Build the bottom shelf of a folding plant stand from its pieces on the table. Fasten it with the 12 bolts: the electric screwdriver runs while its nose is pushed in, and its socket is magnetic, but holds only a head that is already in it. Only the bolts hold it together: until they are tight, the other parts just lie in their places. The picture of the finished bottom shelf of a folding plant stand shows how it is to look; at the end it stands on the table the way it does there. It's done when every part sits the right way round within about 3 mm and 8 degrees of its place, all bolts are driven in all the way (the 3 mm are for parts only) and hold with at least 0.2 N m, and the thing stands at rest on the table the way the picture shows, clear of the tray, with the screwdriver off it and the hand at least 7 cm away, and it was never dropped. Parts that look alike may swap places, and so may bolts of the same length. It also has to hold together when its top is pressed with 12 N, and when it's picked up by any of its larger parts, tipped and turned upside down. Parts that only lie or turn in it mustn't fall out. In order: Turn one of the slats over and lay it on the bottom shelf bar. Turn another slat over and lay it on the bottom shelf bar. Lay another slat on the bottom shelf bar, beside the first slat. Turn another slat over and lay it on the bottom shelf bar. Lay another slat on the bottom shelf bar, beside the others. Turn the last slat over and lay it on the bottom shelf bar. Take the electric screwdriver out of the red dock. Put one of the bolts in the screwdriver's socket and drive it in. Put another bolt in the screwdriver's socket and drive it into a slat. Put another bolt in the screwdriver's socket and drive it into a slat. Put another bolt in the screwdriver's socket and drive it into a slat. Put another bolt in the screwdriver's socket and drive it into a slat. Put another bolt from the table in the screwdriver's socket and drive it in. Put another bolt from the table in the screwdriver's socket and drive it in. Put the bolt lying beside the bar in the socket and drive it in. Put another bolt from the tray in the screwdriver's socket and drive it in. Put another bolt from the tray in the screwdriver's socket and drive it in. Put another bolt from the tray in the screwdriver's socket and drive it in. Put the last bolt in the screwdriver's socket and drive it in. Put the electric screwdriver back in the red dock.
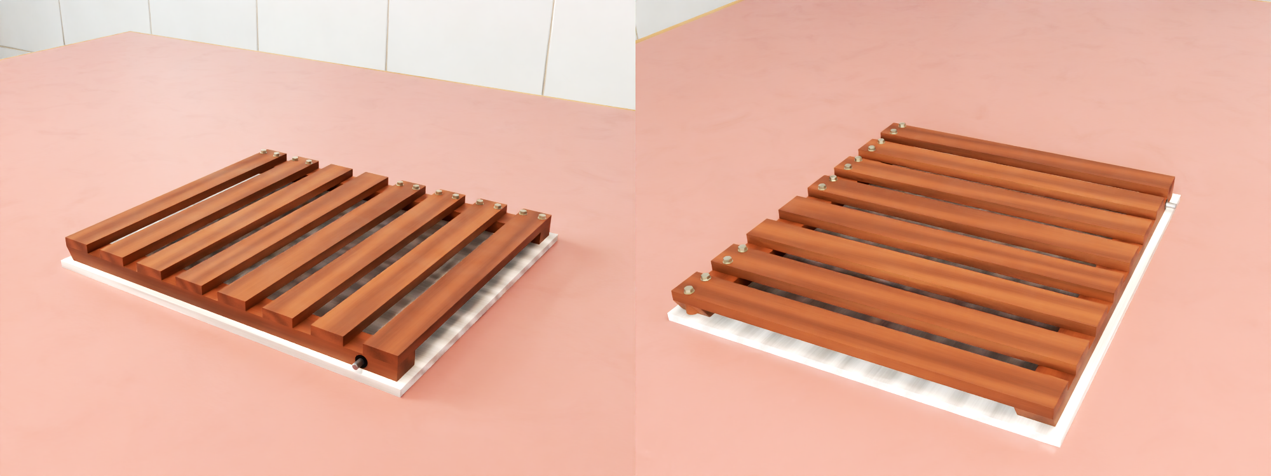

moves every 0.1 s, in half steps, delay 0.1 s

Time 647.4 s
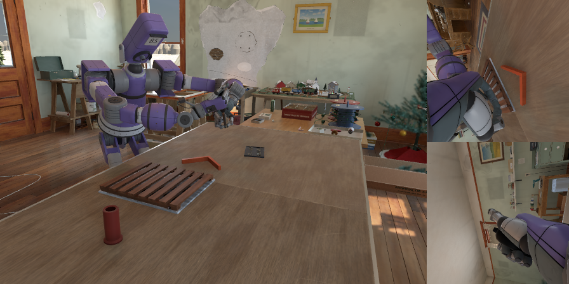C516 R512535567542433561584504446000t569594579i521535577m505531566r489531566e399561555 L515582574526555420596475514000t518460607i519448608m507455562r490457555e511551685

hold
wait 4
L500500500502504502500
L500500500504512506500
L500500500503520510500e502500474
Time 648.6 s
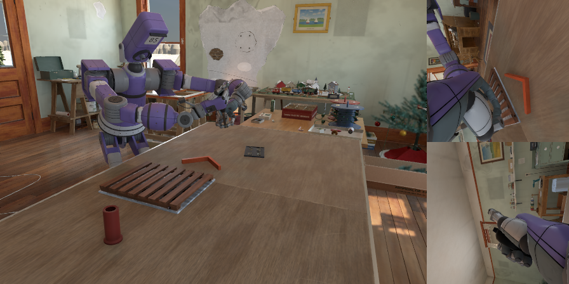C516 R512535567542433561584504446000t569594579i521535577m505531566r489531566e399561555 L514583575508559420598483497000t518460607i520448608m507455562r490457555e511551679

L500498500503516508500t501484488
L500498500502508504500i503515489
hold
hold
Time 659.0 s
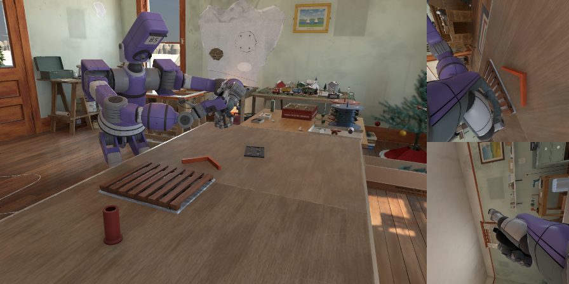C516 R512535567542433561584504446000t568594579i521535577m505531566r489531566e399561556 L515582575524555420596476512000t519460607i519448608m507455562r490457555e510550685

L500502500
hold
hold
L500498500
hold
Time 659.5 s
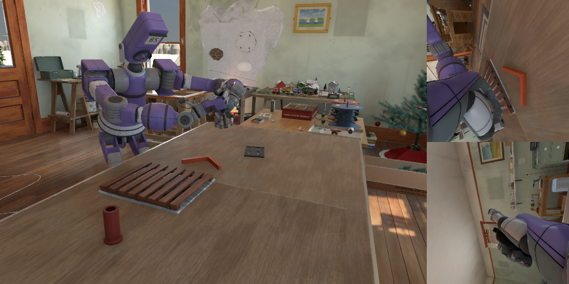C516 R512535567542433561584504446000t568594579i521535577m505531566r489531566e399561555 L515583575524555420596476512000t519460607i519448608m507455562r490457555e510551685

L500500500
L500502500t502484489
L500502500500500498500
hold
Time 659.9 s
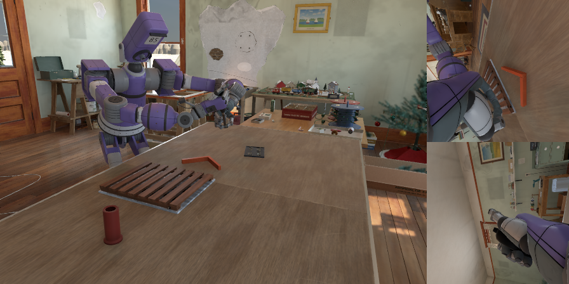C516 R512535567542433561584504446000t568594579i521535577m505531566r489531566e399561555 L515583575524555420596476512000t519460607i519448608m507455562r490457555e510551685

L500500500500500500500
hold
hold
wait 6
L500498500498492496500
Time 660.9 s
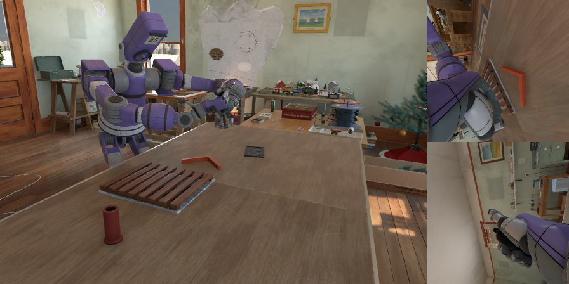C516 R512535567542433561584504446000t568594579i521535577m505531566r489531566e399561555 L515583575524555420596475512000t519460607i519448608m507455562r490457555e510551685

L498496498497480490500
L496498498497476488500
L496498500495476488500i503514489
L498500500495476488500
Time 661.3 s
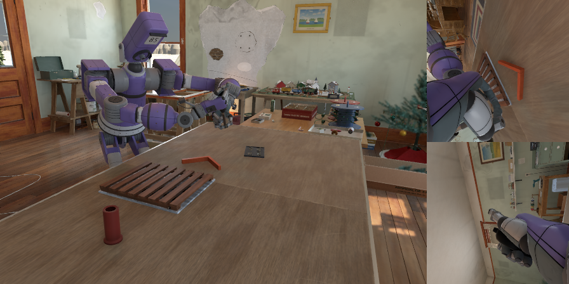C516 R512535567542433561584504446000t568594579i521535577m505531566r489531566e399561555 L515582574539551423592469526000t519459607i519448608m507455562r490457555e510549687

L498500500495476490500e501486512
Re500498496 L498500500495480492500
L498498500496486494500
L498496500498492496500
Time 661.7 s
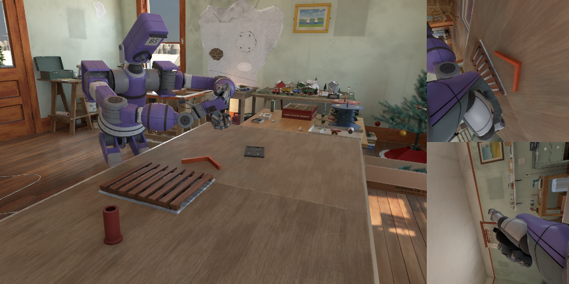C516 R512535567542433561584504446000t568594579i521535577m505531566r489531566e399561555 L515582574554545429584464541000t519459607i519448608m507455562r490457555e510547690

hold
hold
Li503514490
hold
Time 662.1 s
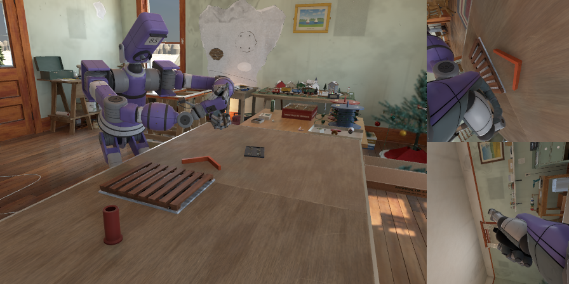C516 R512535567542433561584504446000t568594579i521535577m505531566r489531566e399561555 L515582574556544430582463543000t519460607i519448608m507455562r490457555e510547690

Lt501484490
hold
hold
L500500500500498500500t500485489
L498500500498490496500
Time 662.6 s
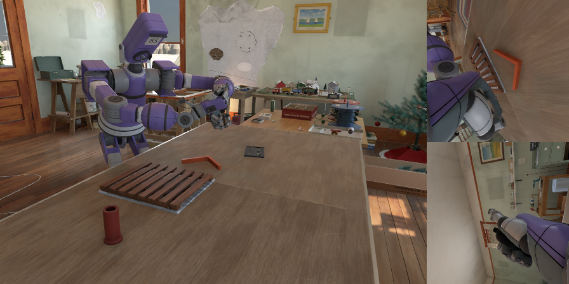C516 R512535567542433561584504446000t568594579i521535577m505531566r489531566e399561555 L515582575556544430582463543000t519459607i519448608m507455562r490457555e510547690

L498502500497482490500
L496502498495474486500
L498502498495470486500
L498498498493470485500
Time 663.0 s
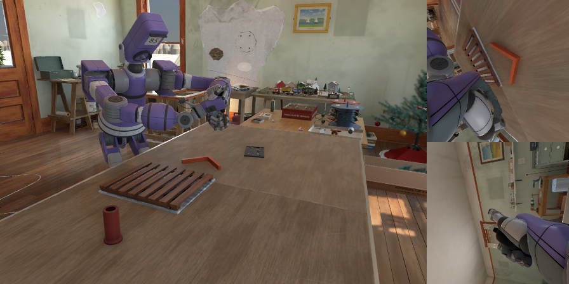C516 R512535567542433561584504446000t568594579i521535577m505531566r489531566e399561555 L515582575569538438572458555000t519459607i519448608m507455562r490457555e510548689

L498498498493470485500
L498500498493476487500
L498500498495482492500
L498498500498490496500
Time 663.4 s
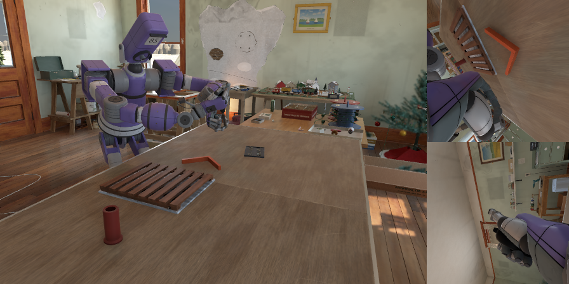C516 R512535567542433561584504446000t568594579i521535577m505531566r489531566e399561555 L516582575583528451556456570000t519459607i519448608m507455562r490457555e510553684

L500498500
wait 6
L500500500
hold
L500502502500502500500
hold
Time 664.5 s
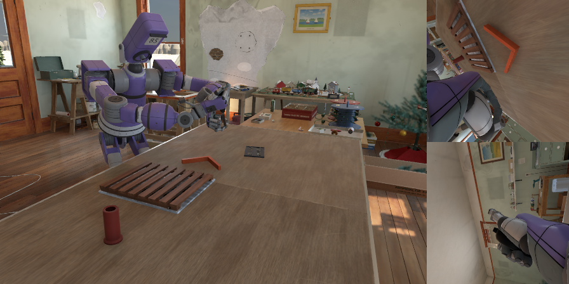C516 R512535567542433561584504446000t568594579i521535577m505531566r489531566e399561555 L516582575584527454554455572000t519459607i519448608m507455562r490457555e510554683

hold
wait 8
Lt500484488
L502500500
hold
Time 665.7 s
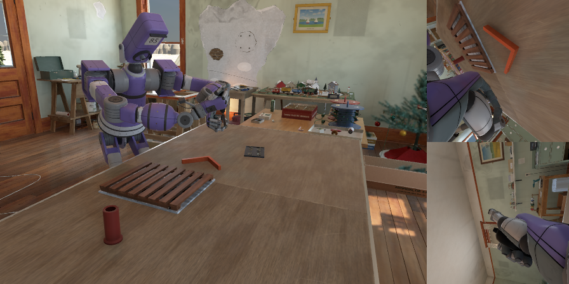C516 R512535567542433561584504446000t568594579i521535577m505531566r489531566e399561555 L516582575584527453554455571000t519459607i519448608m507455562r490457555e510554683

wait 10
Lt500484488
L500502500
L500506504
L501512508
L503516510
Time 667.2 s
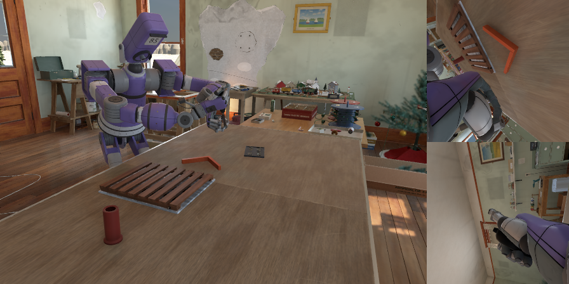C516 R512535567542433561584504446000t568594579i521535577m505531566r489531566e399561555 L516583575584527453554455571000t518459607i519448608m507455562r490457555e510554684

L501518508500498500500
L490518503
L476516496500502500500
L467514491500504502500
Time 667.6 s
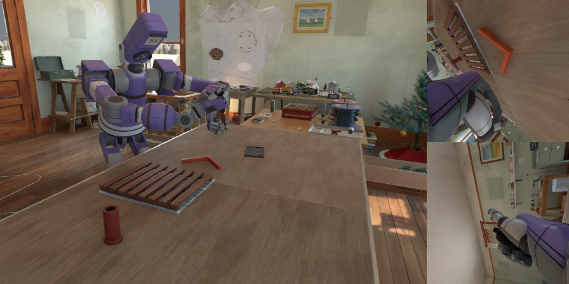C516 R512535567542433561584504446000t568594579i521535577m505531566r489531566e399561555 L516586577584527454553455572000t518459607i519448608m507455562r490457555e510555685

L465514491502504502500
L463514491502506502500
L463512491500506502500t500484488
L467512491500504502500i503514490
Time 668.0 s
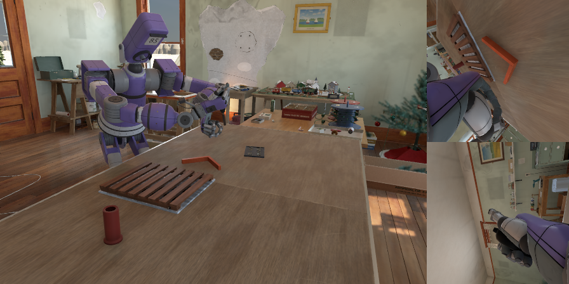C516 R512535567542433561584504446000t568594579i521535577m505531566r489531566e399561555 L508590575582529451557455569000t518459607i519448608m507455562r490457555e510558682

L475510492500502502500
L486506495500502502500
hold
hold
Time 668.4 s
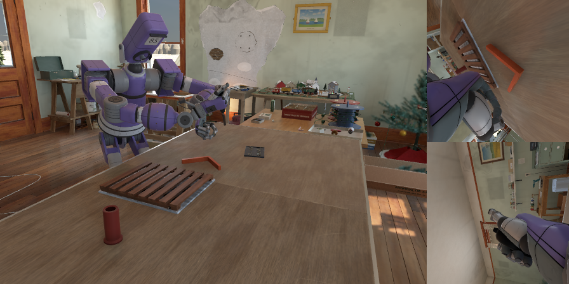C516 R512535567542433561584504446000t568594579i521535577m505531566r489531566e399561555 L503592573581530449559456568000t518459607i519448608m507455562r490457555e509560679

hold
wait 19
Lt500484487
hold
hold
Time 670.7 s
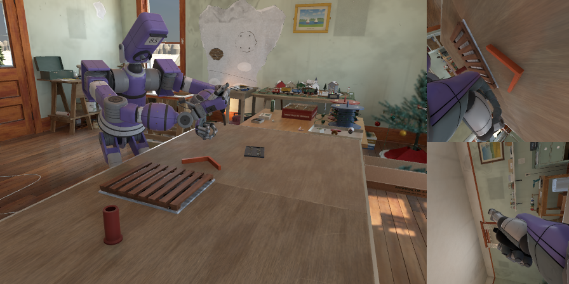C516 R512535567542433561584504446000t568594579i521535577m505531566r489531566e399561555 L503592573581530449559456568000t518459607i519448608m507455562r490457555e509560679

Li503514491
hold
hold
hold
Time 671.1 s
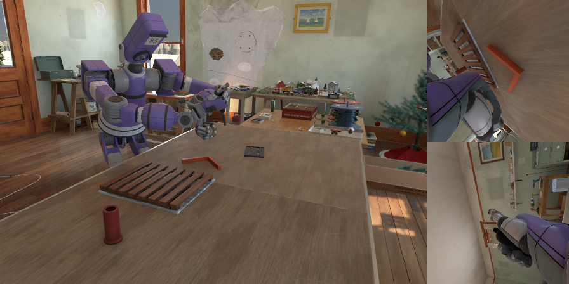C516 R512535567542433561584504446000t568594579i521535577m505531566r489531566e399561555 L503592573581530449559456568000t518459607i519448608m507455562r490457555e509560679

hold
hold
hold
hold
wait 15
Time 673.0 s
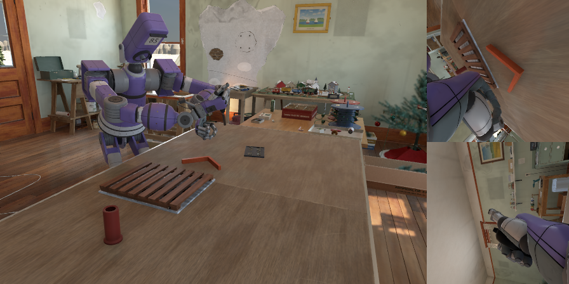C516 R512535567542433561584504446000t568594579i521535577m505531566r489531566e399561555 L503592573581530449559456568000t517459607i519448608m507455562r490457555e509560679

hold
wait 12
L500498502502502500500
L500496504502508502500
L499496508502514506500
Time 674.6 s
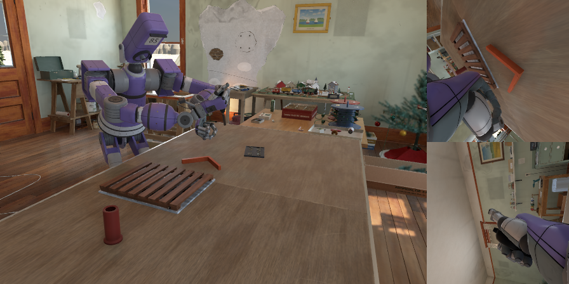C516 R512535567542433561584504446000t568594579i521535577m505531566r489531566e399561555 L503592573580530449559456567000t517459607i519448608m507455562r490457555e509560679

L501494514503522512500i503513491
L503492516503530514500
L503488518503532516500
L502490520503532516500
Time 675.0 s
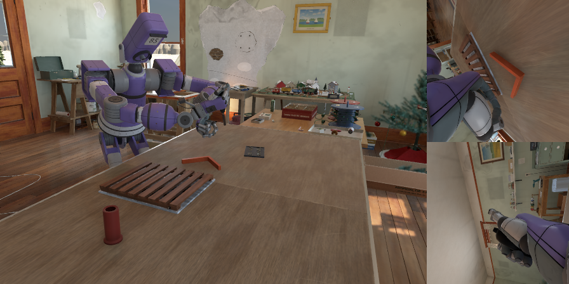C516 R512535567542433561584504446000t568594579i521535577m505531566r489531566e399561555 L502591575569537438572460556000t517459607i519448608m507455562r490457555e510554687

L505490518505532516500
L505490516505532516500
L505488516503530516500t502484487
L505490516503530516500
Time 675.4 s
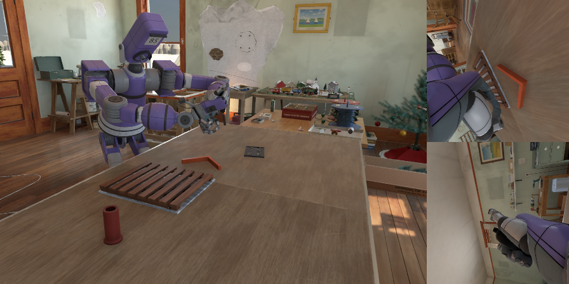C516 R512535567542433561584504446000t568594579i521535577m505531566r489531566e399561555 L502589579548546425587468536000t517459607i519448608m507455562r490457555e509547694

L503490516503532516500
L503490516503534516500
L503490514503534516500
L503492514503532516500
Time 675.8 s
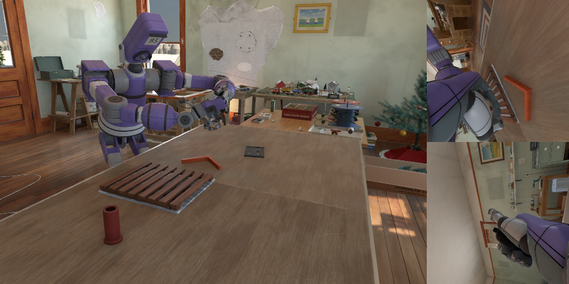C516 R512535567542433561584504446000t568594579i521535577m505531566r489531566e399561555 L502587582528551419596477518000t517459607i519448608m507455562r490457555e508547696

L503494514503532516500i503513492e506502478
L503494514503528514500
L501494510501522510500
L502496506502514506500
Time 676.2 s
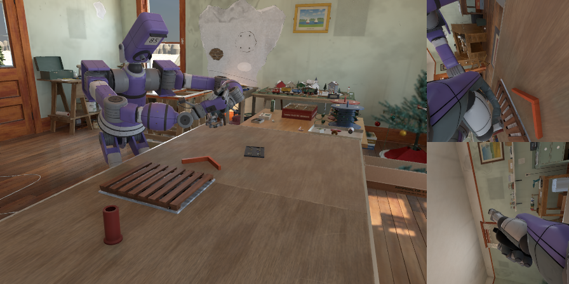C516 R512535567542433561584504446000t568594579i521535577m505531566r489531566e399561555 L502585585502554416599488494000t517459607i519448608m507455562r490457555e510548692

hold
hold
hold
hold
hold
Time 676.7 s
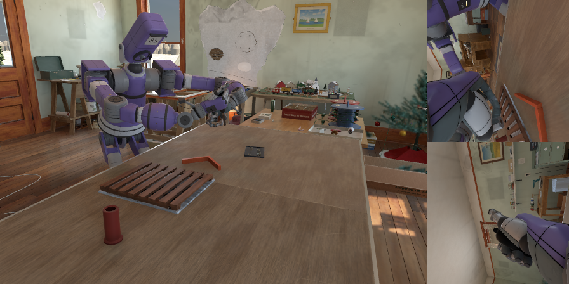C516 R512535567542433561584504446000t568594579i521535577m505531566r489531566e399561555 L502585586492555417599492486000t517459607i519448608m507455562r490457555e510548690

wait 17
Lt503483486
hold
hold
hold
hold
hold
hold
hold
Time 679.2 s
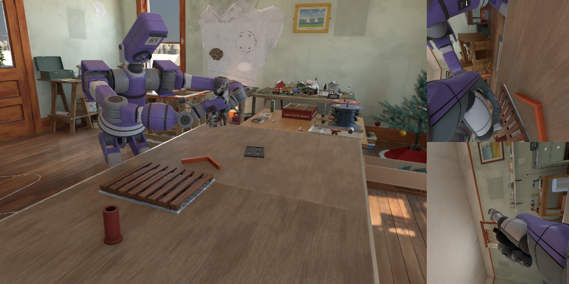C516 R512535567542433561584504446000t568594579i521535577m505531566r489531566e399561555 L502585586492555417599492486000t517459607i519448608m507455562r490457555e510548690

hold
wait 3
Lt503484490i503514490
hold
Lt503485490
